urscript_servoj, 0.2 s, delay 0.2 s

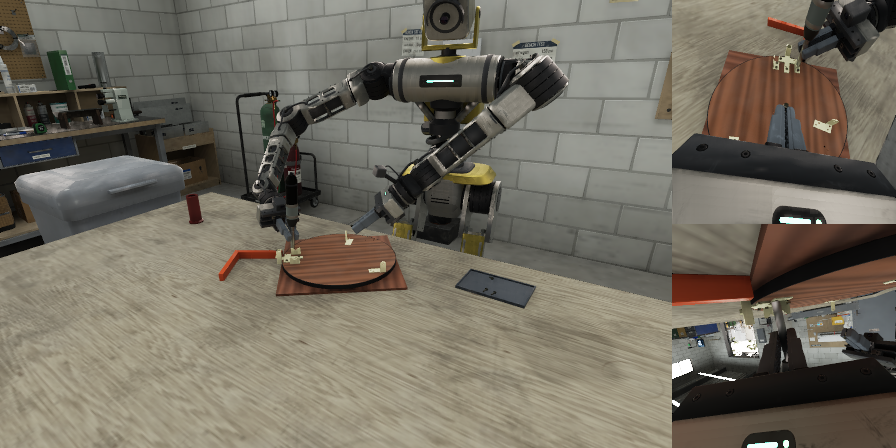R joints 47 59 -84 72 -1 40 -125, 511 -255 71, 51 79 -34, -85 52 -5, 11. L joints 93 11 -134 96 -10 -16 -68, 460 -88 103, 35 -70 -62, -90 -44 -1, 2. Torso joints 434. Base. Camera 1280 328 481, -80 -47 -37, -49 87 -4
servoj([0.8258, 1.0229, -1.4584, 1.2559, -0.0130, 0.6902, -2.1820]) # right
rq_move(230) # right
servoj([1.6290, 0.1886, -2.3338, 1.6724, -0.1729, -0.2809, -1.1856]) # left
rq_move(251) # left
set_torso([0.434])
set_base([0.000, 0.000, 0.0000])

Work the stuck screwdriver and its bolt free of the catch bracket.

servoj([0.9343, 0.8795, -1.5281, 0.9389, -0.1612, 1.0682, -2.1338]) # right
rq_move(238) # right
servoj([1.6285, 0.1885, -2.3335, 1.6715, -0.1733, -0.2801, -1.1855]) # left
rq_move(255) # left
set_base([0.000, 0.000, -0.0002])
